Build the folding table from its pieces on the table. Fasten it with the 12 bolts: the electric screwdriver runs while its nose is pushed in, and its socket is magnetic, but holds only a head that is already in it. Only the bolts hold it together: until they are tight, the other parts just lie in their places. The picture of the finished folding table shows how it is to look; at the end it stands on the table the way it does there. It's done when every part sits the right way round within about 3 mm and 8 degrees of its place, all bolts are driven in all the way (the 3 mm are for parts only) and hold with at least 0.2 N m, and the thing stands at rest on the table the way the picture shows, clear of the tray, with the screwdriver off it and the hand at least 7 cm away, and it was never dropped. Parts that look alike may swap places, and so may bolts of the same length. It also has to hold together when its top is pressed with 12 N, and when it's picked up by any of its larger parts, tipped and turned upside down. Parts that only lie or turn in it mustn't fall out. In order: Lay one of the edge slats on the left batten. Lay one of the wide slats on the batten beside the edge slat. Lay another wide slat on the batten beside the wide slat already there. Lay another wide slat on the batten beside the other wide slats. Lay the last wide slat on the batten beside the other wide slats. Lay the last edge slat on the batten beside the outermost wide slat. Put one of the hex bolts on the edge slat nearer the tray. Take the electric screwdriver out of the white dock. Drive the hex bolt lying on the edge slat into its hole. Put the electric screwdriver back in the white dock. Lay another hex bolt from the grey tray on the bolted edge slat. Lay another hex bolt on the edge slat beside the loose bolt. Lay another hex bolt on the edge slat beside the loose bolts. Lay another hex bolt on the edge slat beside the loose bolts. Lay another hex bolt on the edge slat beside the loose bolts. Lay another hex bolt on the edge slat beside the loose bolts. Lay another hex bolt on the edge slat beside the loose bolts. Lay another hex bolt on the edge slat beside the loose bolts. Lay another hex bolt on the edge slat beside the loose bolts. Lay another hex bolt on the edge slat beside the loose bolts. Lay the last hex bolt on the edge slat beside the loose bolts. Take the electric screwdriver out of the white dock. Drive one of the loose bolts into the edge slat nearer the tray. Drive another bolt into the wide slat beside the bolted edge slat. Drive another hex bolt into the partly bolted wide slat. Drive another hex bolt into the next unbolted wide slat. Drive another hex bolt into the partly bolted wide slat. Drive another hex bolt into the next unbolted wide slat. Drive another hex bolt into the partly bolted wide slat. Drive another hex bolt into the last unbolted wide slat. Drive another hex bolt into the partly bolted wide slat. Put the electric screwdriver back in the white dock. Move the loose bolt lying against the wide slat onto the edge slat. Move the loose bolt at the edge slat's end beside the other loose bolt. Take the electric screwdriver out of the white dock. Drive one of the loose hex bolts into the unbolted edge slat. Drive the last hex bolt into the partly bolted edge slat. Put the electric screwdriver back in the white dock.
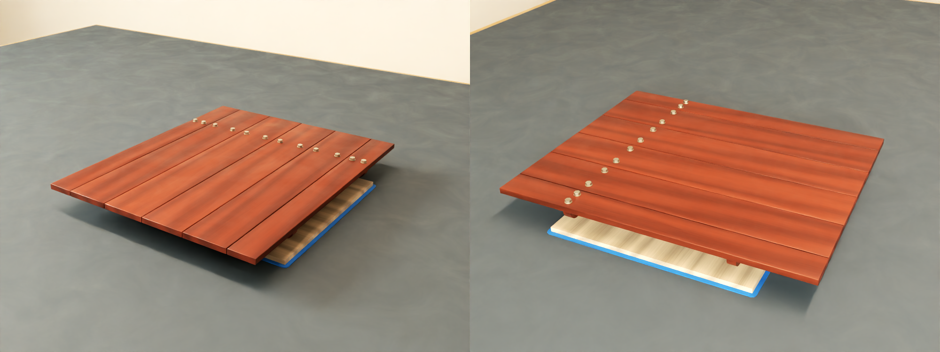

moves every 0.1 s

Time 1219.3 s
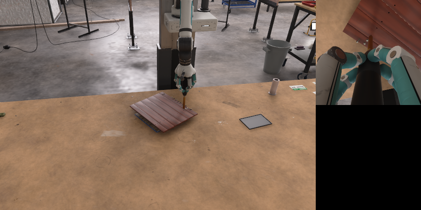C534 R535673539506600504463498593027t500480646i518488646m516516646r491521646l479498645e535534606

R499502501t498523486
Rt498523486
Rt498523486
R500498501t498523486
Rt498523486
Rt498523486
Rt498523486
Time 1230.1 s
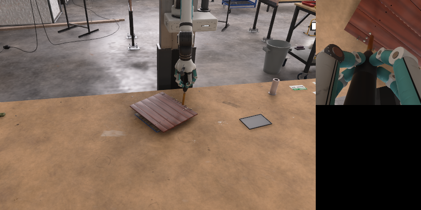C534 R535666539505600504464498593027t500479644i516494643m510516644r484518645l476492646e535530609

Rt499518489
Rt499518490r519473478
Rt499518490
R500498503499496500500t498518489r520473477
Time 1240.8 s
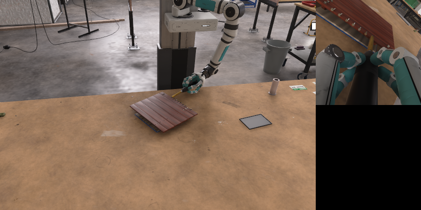C534 R545704595427523435442531576027t500479644i518494644m512517644r486519645l477493645e607590621

R503496504t497516491
R505496506t497516490
R509496508t497516490
R512496511t497516490i488509493
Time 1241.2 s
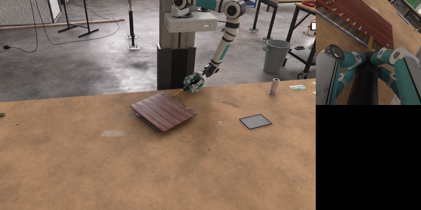C534 R547703597427523435443531576027t500479644i518495644m511517644r485518645l477493645e610589625

R514496512t497516491m485485488
R509498508t497516491i488508493
Rt497516491
R498499500t497516491
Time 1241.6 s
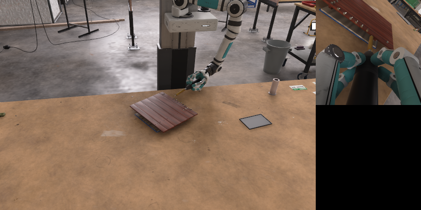C534 R552702600428523435442531576027t500479644i518495644m511517644r485518645l477493645e614588630

Rt497516491
Rt497516491
Rt497516491
Rt497516491
Rt497516491
Rt497516491
Rt497516491
Rt497516491
Rt497516491
Rt497516491
Rt497516491
Rt497516491
Rt497516491
Rt497516491
Rt497516491i488507494
Rt497516491
Rt497516491i488507493m485485489r516470475
Rt497516491
Rt497516491
Rt497516490
Rt497516490
Rt497516490
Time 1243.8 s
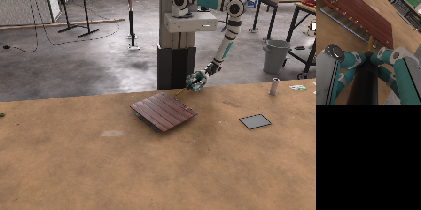C534 R551702600427524435442531576027t500479644i518494644m511517644r485518645l477493645e614588630

Rt497516491
Rt497516491
R499496499501500499500t497516491
R498491495503500497500t497516491l534515471
R496484488505500493500t497516491
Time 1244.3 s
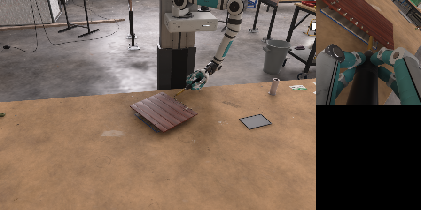C534 R551700598428528436443530577027t500479644i518494644m511517644r485518645l477493645e613585628

R494476483508500490500t497516491
R492471479510500488500t497516491
R492469477511500486500t497516491r517470475
R491469476511500485500t497516491
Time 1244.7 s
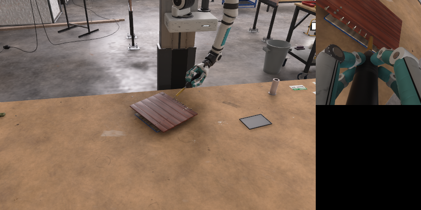C534 R549689589436550442449529581027t500479644i518494644m511517644r485518645l477493645e599561618

R491469476510501485500t497516491
R491470476509503484500t497516491
R491470474507505482500t497516491l535514471
R490471474503510479500t497516491
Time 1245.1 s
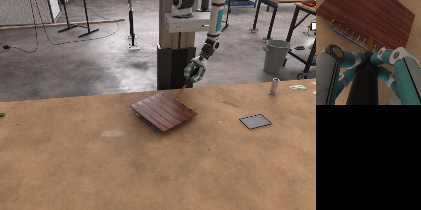C534 R546678578448571453461530587027t500479644i518494644m511517645r485518645l477493645e576535616

R490472476500517476500t497516491
R491476478496523475500t497516491
R493482481492528476500t497516491
R494488485490532478500t497516491
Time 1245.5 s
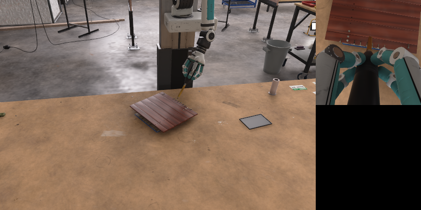C534 R543670569462584463507543590027t500479644i518494644m511517645r486518645l477494645e559521621

R495493488490534479500t497516491i487507493m485485488
R495495490489535481500t497516491
R494496493489536482500t497516491
R494496493489536483500t497516491r516469474l534513471
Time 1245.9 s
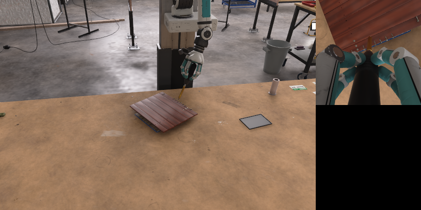C534 R541669565468589468562546564027t500479644i519494645m512517645r486518645l477494645e553519622

R495497493490536484500t497516491
R495498493491536484500t497516491r516469475
R496497493491536484500t497516490r516470475
R495497493491536485500t497516491m484485488
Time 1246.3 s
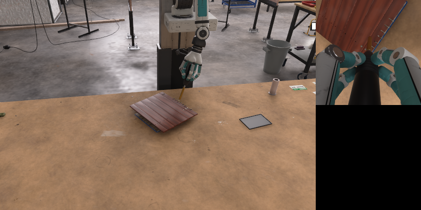C534 R540668561473592472593532515027t500479644i519494645m512517645r486518644l477494644e550518621

R495497493492537485500t497516491i486507492r516469475
R494497494493537485500t497516491
R495496494493537486500t497516491
R495496493493538487500t497516491
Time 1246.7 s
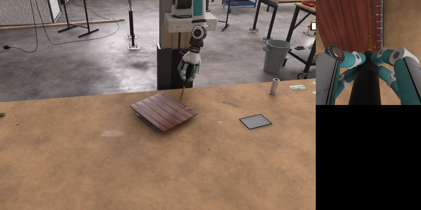C534 R538668558478594476591511459027t500479644i519494645m512517645r486518644l477494644e547518621

R496497493494538487500t497516491
R495497493494538487500t497516491l534513472
R495496493495538487500t497516491m483486488
R495496493495538488500t497516491
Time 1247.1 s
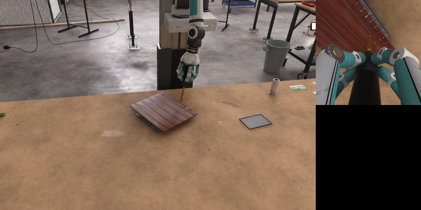C534 R537667555483596479554492416027t500479644i519494645m512517645r486518644l477494644e544519620

R495496492496539488500t497516491
R495496492496539489500t497516491
R495497492497539489500t497516491r516469474
R495497493498539490500t497516491l534512472
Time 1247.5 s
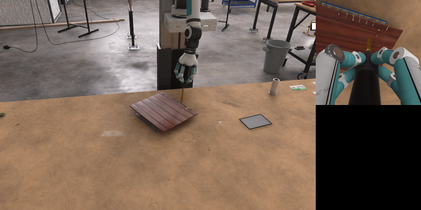C534 R535666551488598484497483401027t500479644i519494645m512517645r486518644l477494644e541520619

R495497493498539490500t497516491
R496497493498539490500t497516491
R496496492499540491500t497516491
R496496493500540492500t497516490
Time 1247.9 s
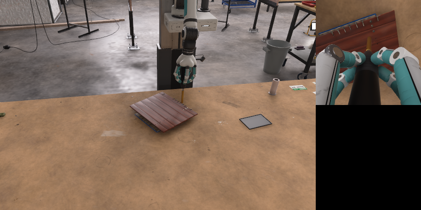C534 R534665547493599488441486421027t500479644i519494645m512517645r486518644l477493644e539522617

R495497493500540492500t497516490l534513472
R495497493500540492500t497516491
R495497493501540493500t497516491r516470475
R495497492502540493500t497516491i486507491
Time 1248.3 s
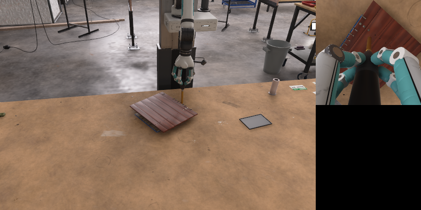C534 R532665544498600492405496468027t500479644i519494645m511517645r486518644l477493644e537524615

R495498493502540493500t497516491
R495497493503540494500t497516490
R495496493503540495500t497516491
R496497493504540495500t497516491
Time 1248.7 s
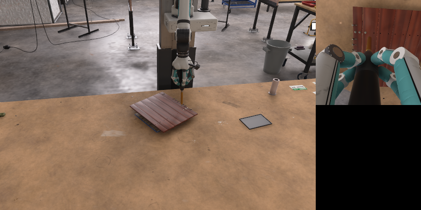C534 R531664541503600496404504527027t500479644i519494645m511517645r486518644l477493644e534526612

R496497493504540496500t497516491
R495497493505540496500t497516491
R495496493506541496500t497516491i485506492
R495498493506540497500t497516491
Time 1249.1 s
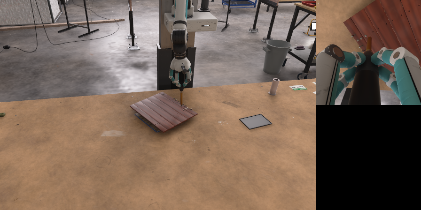C534 R529664537509600501436505577027t500479644i519494645m511517645r486518644l478493644e532530610

R496503493506537498500t497516491
R498509495504527498500t497516490i485507491m484485487
R499515498502513499500t497516491r517469475
R500514501t497516491l534513473
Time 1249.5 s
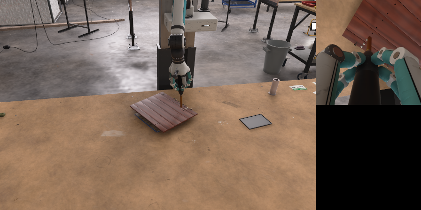C534 R528669535512599504464501593027t500479644i519494645m511517645r486518644l478493644e530535606

R500507502t497516491i485506491r517470475
Rt497516491
Rt497516491
Rt497516491
Rt497517491
Rt497517491
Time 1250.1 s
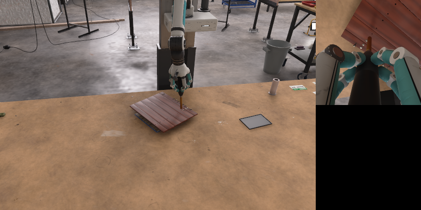C534 R528670535512599503464501593027t500479644i519494645m511517645r486518644l478493644e530536605

R500498501500501500500t497517491
Rt497517490
Rt497517490i484506491l533513473
Rt497517490
R499498501t497517490
Rt497517490
Rt497517490
Rt497517490
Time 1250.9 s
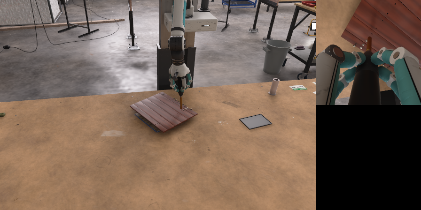C534 R528670535512599503464501593027t500479644i519494645m511517645r486518644l477493644e530536605

R500500500500500502500t497517490
R500502498499500504500t497517490
R500503499t497517490l533512473
R500502501t497517490
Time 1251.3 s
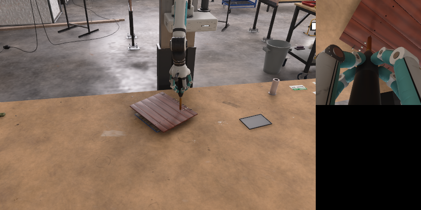C534 R528672535508600503464500593027t500479644i519494645m511517645r486518644l477493644e531536605

R499501502500500501500t497517490
R499502501t497517490
R500503501t497517490
R500503501t497517489i484506490
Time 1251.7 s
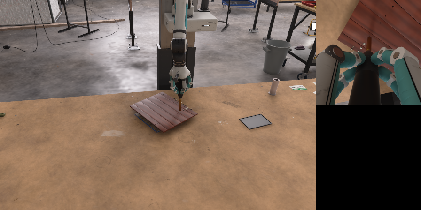C534 R528673535507600503464500593027t500479644i519494645m511517645r486518644l477493644e531537604

Rt497517489
Rt497517490
Rt497517490
Rt497517490
Rt497517490
Rt497517490r516470476l533512474
Rt497517490
Rt497517490
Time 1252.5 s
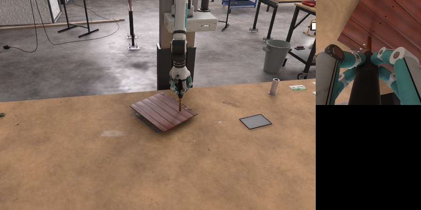C534 R528674535507600503464500593027t500479644i519494645m511517645r486518644l477493644e531538604

Rt497517490r517470475
Rt497517490
Rt497517490m484484487
Rt497517490r516470476
Rt497517490
Rt497517490
R499501501t497517490r517470475
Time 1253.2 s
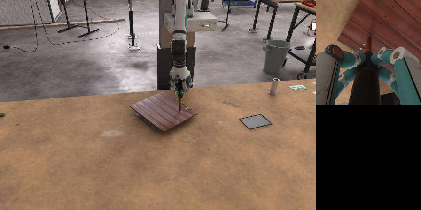C534 R528674535507600503464500593027t500479644i519494645m511517645r486518644l477493644e531538604

R499505502t497517490
R500505502t497517490
R500505502t497517490r516471476
R500505502t497517490
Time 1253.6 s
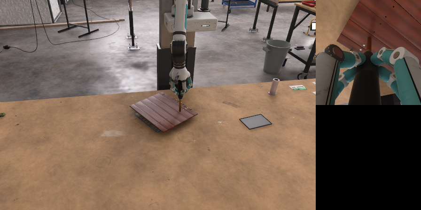C534 R528675535507600502464500593027t500479644i519494644m511517645r486518644l477493644e531538603

R500505502t497517490r516471477
R500505502t497517490i483506490
R500505503t497517490
R500505503t497517490
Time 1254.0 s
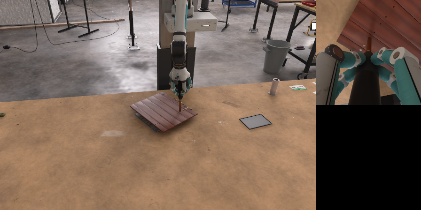C534 R528676535507600502464500593027t500479644i519494644m511517645r486518644l477493644e531539603

R500506503t497517490
Rt497517490
R499507503t497517490
Rt497517490
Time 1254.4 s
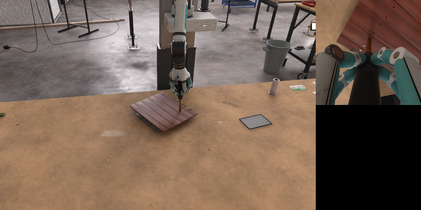C534 R528676535507600502464500593027t500479644i519494644m511517645r486518644l477493644e531539603

R500508504t497517490
Rt497517490
R500509504t500518489i474508481m484477481r519476481l530509481
hold
